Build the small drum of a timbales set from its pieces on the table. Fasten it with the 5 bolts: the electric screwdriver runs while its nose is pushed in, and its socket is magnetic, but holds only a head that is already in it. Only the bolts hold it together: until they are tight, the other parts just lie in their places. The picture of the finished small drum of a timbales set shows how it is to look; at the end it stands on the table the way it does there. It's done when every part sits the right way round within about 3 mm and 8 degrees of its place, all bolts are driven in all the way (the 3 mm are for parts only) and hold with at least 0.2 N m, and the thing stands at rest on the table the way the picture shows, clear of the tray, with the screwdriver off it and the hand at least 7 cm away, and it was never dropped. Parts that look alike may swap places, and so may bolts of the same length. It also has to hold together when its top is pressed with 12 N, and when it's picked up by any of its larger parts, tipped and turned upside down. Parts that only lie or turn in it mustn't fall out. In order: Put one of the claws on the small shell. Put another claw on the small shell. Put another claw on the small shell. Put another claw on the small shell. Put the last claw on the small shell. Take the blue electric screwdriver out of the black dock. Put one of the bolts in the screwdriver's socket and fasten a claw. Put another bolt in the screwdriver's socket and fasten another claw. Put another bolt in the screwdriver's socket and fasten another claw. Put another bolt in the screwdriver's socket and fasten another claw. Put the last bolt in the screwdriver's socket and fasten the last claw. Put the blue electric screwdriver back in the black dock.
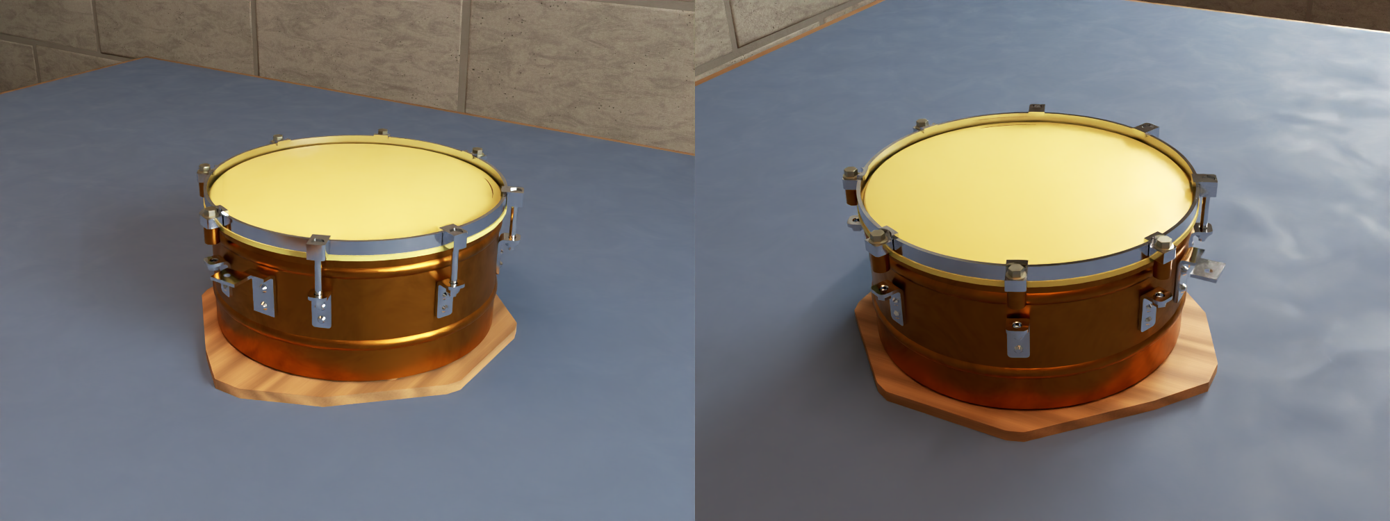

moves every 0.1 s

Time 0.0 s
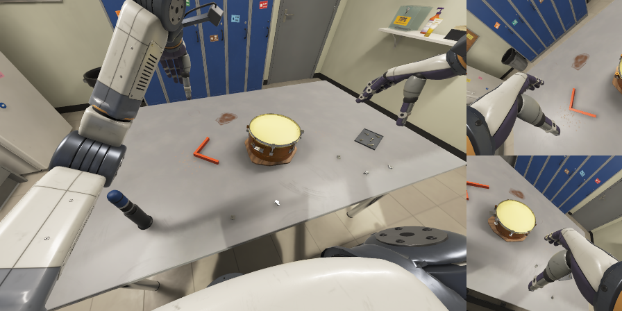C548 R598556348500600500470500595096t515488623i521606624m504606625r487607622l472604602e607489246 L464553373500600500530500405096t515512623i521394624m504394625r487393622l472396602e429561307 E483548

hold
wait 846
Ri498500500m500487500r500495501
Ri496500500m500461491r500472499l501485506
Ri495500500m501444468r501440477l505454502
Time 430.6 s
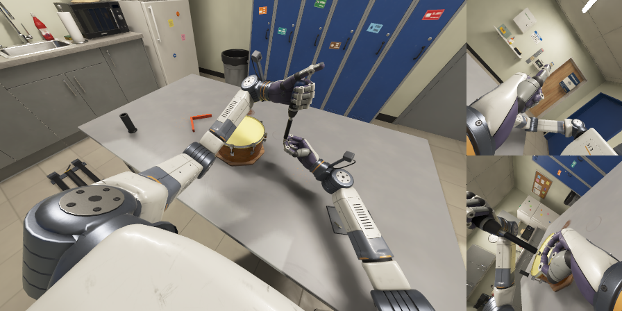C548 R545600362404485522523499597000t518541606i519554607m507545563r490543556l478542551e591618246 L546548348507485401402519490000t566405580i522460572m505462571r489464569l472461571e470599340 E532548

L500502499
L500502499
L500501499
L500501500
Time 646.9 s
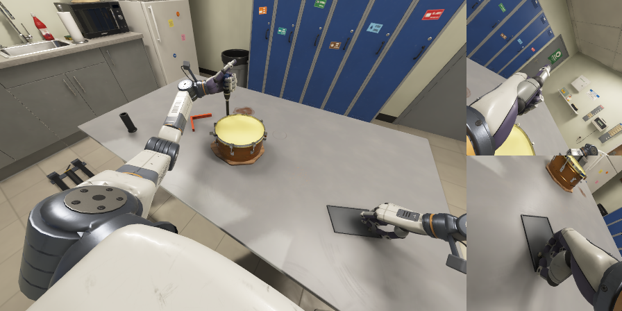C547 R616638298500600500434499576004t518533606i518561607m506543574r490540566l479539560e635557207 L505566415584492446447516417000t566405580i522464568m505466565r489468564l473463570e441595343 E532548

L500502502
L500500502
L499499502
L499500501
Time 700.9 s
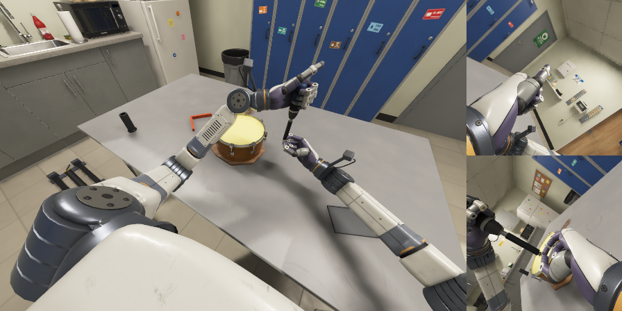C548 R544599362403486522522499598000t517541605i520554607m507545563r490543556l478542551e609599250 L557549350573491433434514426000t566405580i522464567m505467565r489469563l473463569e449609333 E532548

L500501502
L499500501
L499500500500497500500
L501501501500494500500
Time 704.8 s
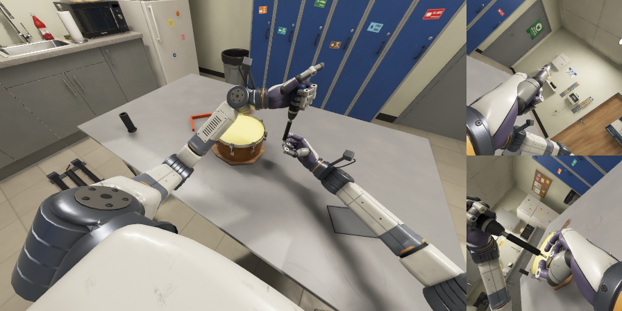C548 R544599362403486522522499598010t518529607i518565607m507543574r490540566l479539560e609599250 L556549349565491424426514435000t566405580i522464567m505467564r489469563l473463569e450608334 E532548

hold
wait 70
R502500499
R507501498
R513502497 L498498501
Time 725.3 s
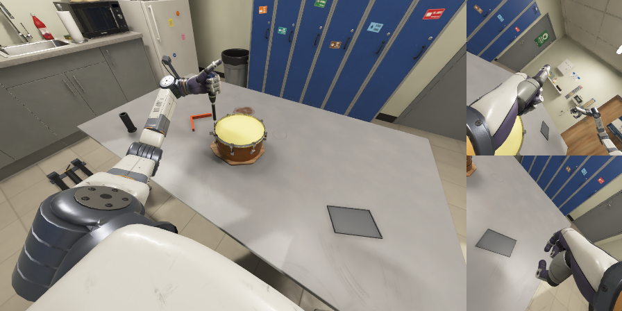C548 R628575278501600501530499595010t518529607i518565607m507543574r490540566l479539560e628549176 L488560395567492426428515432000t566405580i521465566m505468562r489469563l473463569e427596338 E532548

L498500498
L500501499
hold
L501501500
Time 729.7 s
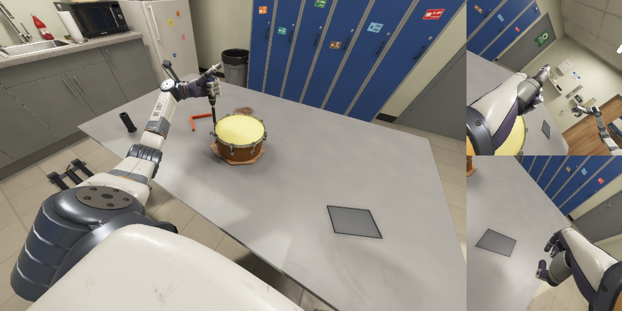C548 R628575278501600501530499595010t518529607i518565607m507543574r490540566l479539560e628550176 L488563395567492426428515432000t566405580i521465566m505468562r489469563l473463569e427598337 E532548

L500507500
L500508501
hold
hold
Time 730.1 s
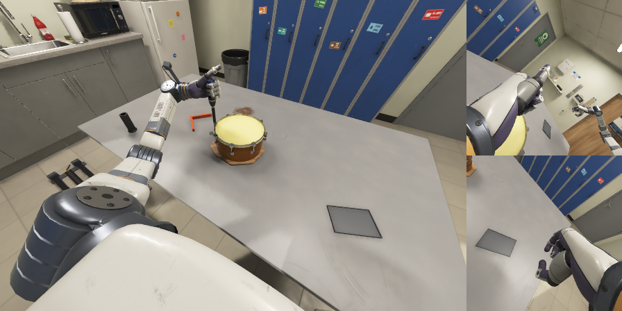C547 R628575278501600501530499595010t518529607i518565607m507543574r490540566l479539560e628550176 L488564395567493426428515433000t566405580i521465566m505468562r489469563l473463569e427598337 E532548

L500506501
hold
hold
hold
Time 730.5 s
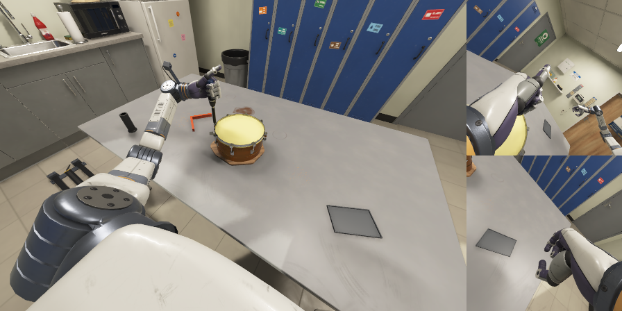C547 R628575278501600501530499595010t518529607i518565607m507543574r490540566l479539560e628550176 L488565394567493426428516433000t566405580i521465566m505468562r489469563l473463569e427598337 E532548

L500506502
hold
L500506502
L500506502
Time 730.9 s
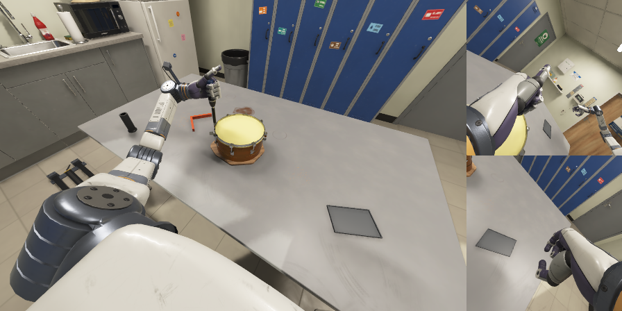C547 R628575278501600501530499595010t518529607i518565607m507543574r490540566l479539560e628550176 L488565395567493426428516433000t566405580i521465566m505468562r489469563l473463569e427598337 E532548

L501506502
hold
hold
L500506502
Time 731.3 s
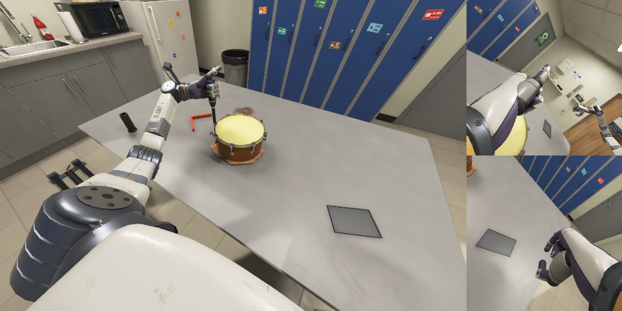C547 R628575278501600501530499595010t518529607i518565607m507543574r490540566l479539560e628550176 L488565395567493426428515433000t566405580i521465566m505468562r489469563l473463569e427598337 E532548

hold
hold
L500506502
hold
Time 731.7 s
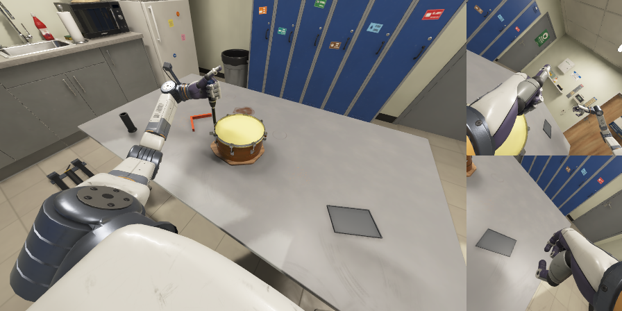C547 R628575278501600501530499595010t518529607i518565607m507543574r490540566l479539560e628550176 L488565395567493426428515432000t566405580i521465566m505468562r489469563l473463569e427598337 E532548

L500507501
hold
hold
hold
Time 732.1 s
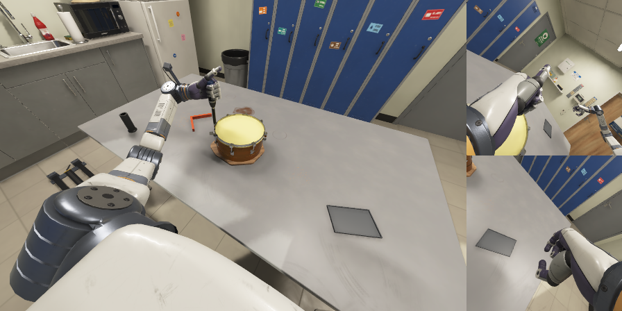C547 R628575278501600501530499595010t518529607i518565607m507543574r490540566l479539560e628550176 L488566394567494426428516433000t566405580i521465566m505468562r489469563l473463569e427599337 E532548

L501507502
hold
L500507502
hold
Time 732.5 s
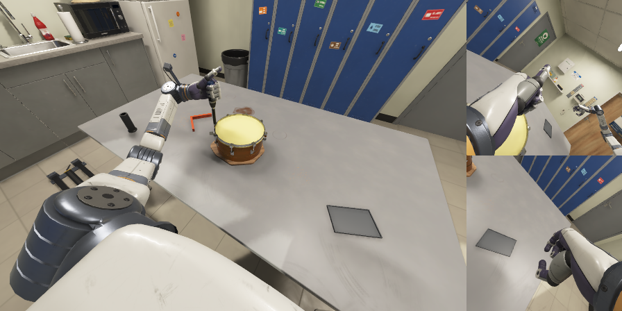C547 R628575278501600501530499595010t518529607i518565607m507543574r490540566l479539560e628550176 L488566395567494426428516433000t566405580i521465566m505468562r489469563l473463569e427599337 E532548

hold
hold
hold
hold
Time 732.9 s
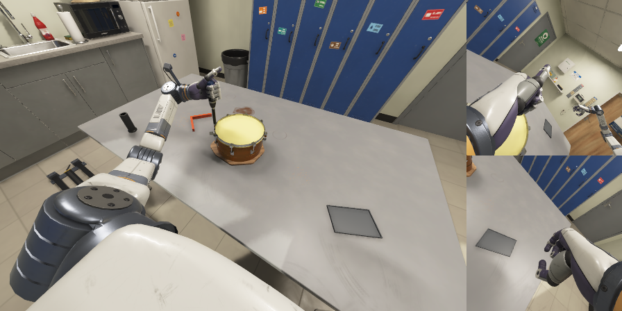C547 R628575278501600501530499595010t518529607i518565607m507543574r490540566l479539560e628550176 L488566395567494426428515433000t566405580i521465566m505468562r489469563l473463569e427599337 E532548

hold
L500505502
L500503501r499497494l500500496
L501500502m500497494e499498500
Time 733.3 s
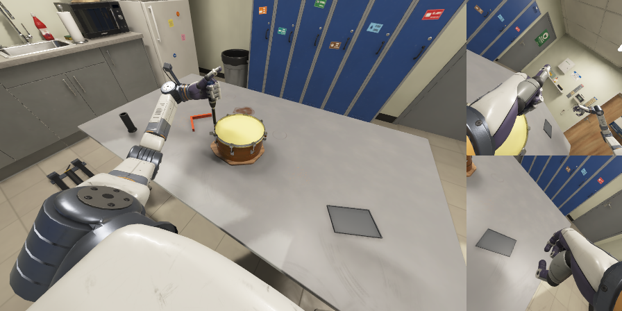C547 R628575278501600501530499595010t518529607i518565607m507543574r490540566l479539560e628550176 L488566395567494426428515432000t566405580i521465566m505468562r489469562l473463569e427599337 E532548

L500499502
L500499501
hold
hold
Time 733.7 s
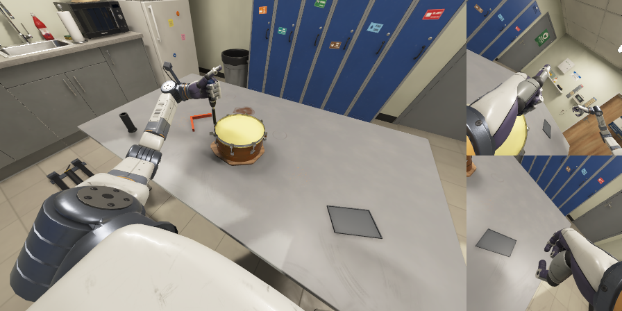C548 R628575278501600501530499595010t518529607i518565607m507543574r490540566l479539560e628550176 L488565394567493426428515432000t566405580i521465566m505468562r489469562l473463569e427598336 E532548

hold
hold
hold
hold
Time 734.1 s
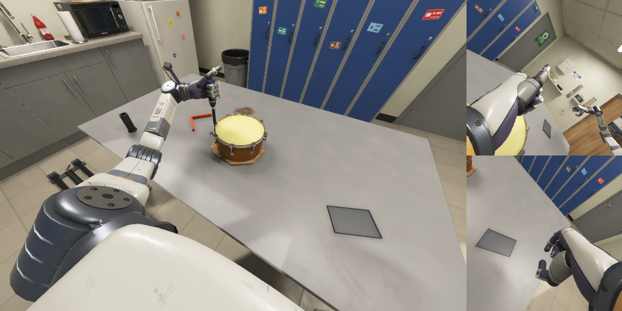C548 R628575278501600501530499595010t518529607i518565607m507543574r490540566l479539560e628550176 L488565394567493426428515432000t566405580i521465566m505468562r489469562l473463569e427598337 E532548

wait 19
L500501501
hold
L500500501
hold
L500499501
L500498500
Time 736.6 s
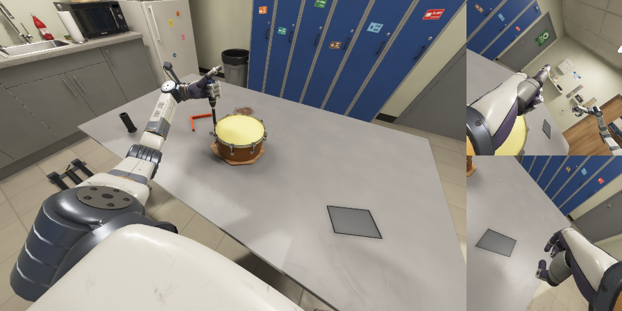C548 R628575278501600501530499595010t518529607i518565607m507543574r490540566l479539560e628550176 L488565395567492426428514432000t566405580i521465566m505468562r489469562l473463569e427598337 E532548

L500497500
hold
L500496499
L500495499
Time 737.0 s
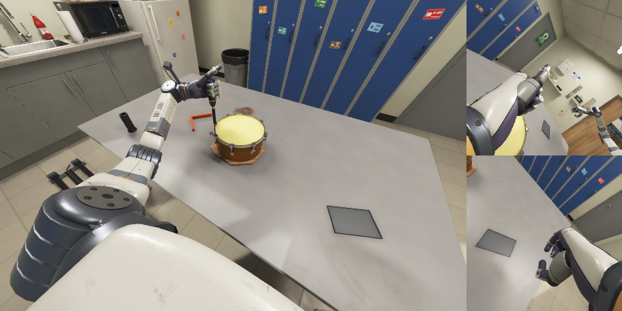C548 R628575278501600501530499595010t518529607i518565607m507543574r490540566l479539560e628550175 L488564395567492427428514432000t566405580i521465566m505468562r489469562l473463569e427598336 E532548

L500494499
L500495499
L500495500
L500495501
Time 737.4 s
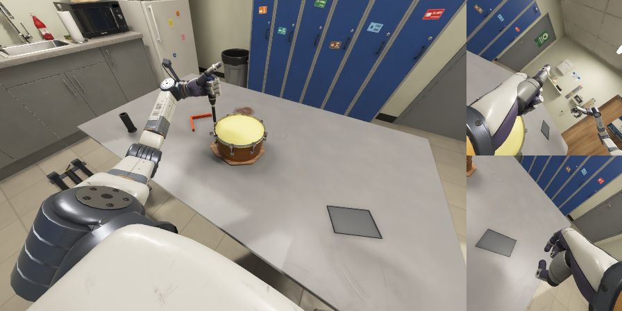C548 R628575278501600501530499595010t518529607i518565607m507543574r490540566l479539560e628550175 L488562395567492426428515432000t566405580i521465566m505468562r489469562l473463569e427597337 E532548

L500496500
hold
hold
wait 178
L499497500
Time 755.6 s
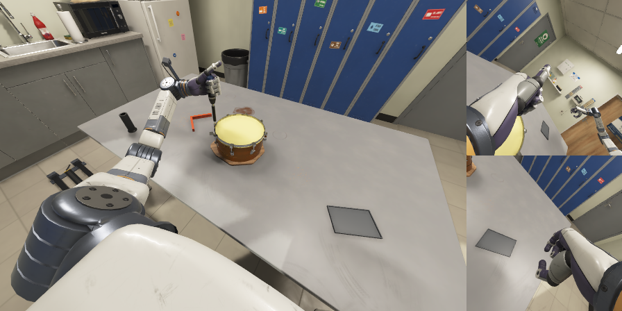C548 R628575278501600501530499595010t518529607i518565607m507543574r490540566l479539560e628550175 L488562395567492426428515432000t566405580i521465566m505468562r489469562l473463569e427597337 E532548

L497491500501500501500
L492486502505497506500
L486486504510493513500
L480487505515490519500
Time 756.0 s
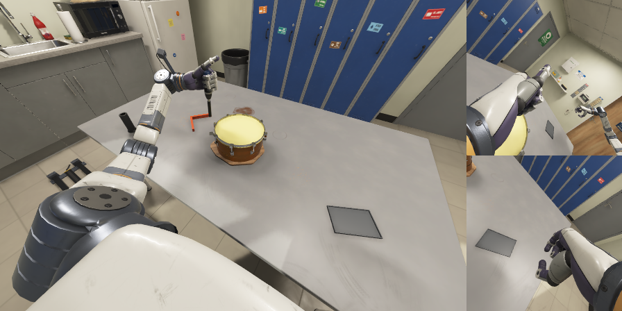C548 R628575278501600501530499595010t518529607i518565607m507543574r490540566l479539560e628550175 L485558396571503430430513430000t566405580i521465566m505468561r489469562l473463569e423592338 E532548

L477489507519489524500
L476491507520490526500
L476491508521491527500
L477492508522493527500
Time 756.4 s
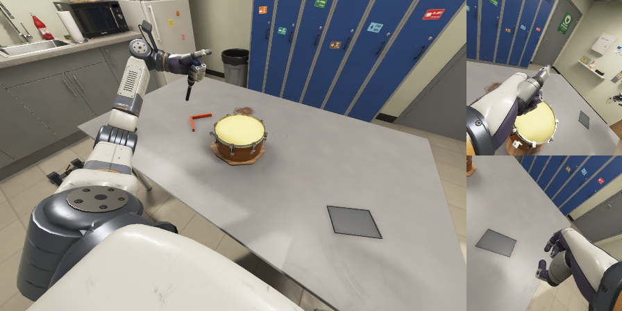C548 R628575278501600501530499595010t518529607i518565607m507543574r490540566l479539560e628550175 L475556400571547447437509423000t566405580i521465566m505468561r489470562l473463569e412579339 E532548

L477492507521495527500
L477493507520497528500
L478493508520498529500
L479494508520500530500r500497495
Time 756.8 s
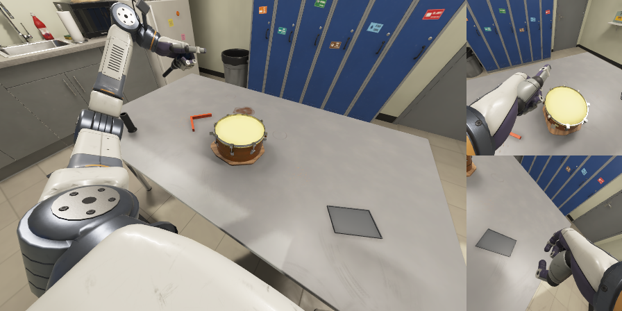C548 R628575278501600501530499595010t518529607i518565607m507543574r490540566l479539560e628550176 L464555405546584470437507422000t566405580i521465566m505468561r489470562l473463569e408567339 E532548

L479496508519502530500
L479496508518503530500
L480497508517504530500r500497495
L480498508516506531500
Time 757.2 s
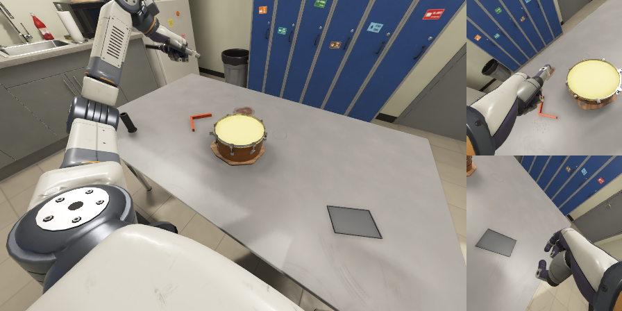C548 R628575278501600501530499595010t518529607i518565607m507543574r490540566l479539560e628550176 L453554409504600494433498426000t566405580i521465566m505468561r489470561l473463569e409560341 E532548

L479499508514507532500r500497495
L479499507513507532500
L479501507512508531500i501500496
L478502508511509531500
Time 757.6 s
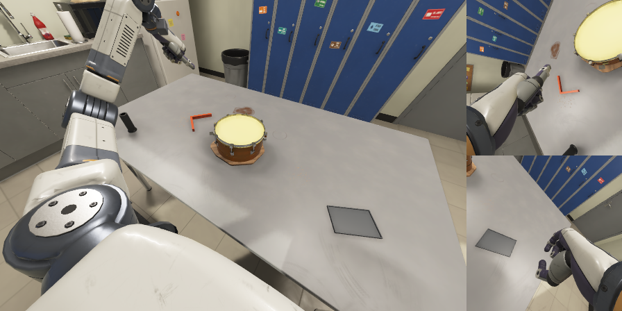C548 R628575278501600501530499595010t518529607i518565607m507543574r490540566l479539560e628550176 L442554413459590515430480432000t566405580i522465566m505468561r489470561l473463569e409557341 E532548

L477502509509509532500r499497495
L477502509507509532500
L477503509506510533500
L477504509505510533500
